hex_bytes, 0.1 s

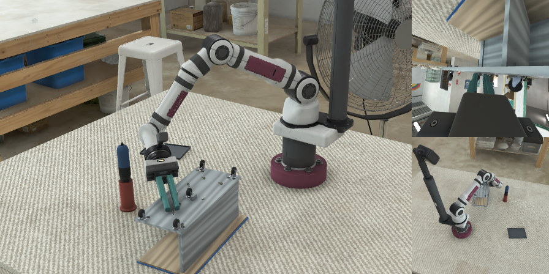R -107 748 1275, 24 40 -89, 96 0 26, 12. Camera 887, -1 41 91, 100 3 0

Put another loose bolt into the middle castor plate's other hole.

805802802800800800DA4
